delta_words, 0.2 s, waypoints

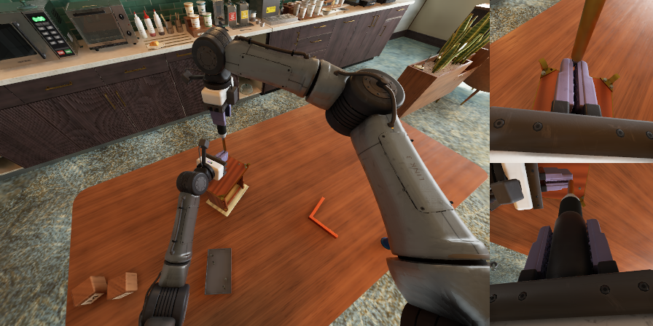R -69 321 408, -1 100 0, 28 0 96, 34. L -82 502 398, 47 28 84, 87 0 -49, 3. Base. Head -27 54. Camera 764, 0 81 59, 100 0 0

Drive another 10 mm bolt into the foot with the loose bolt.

R down 2 away 1 tipaway 0 close 34 L right 0 open 3 B500500500 E500500
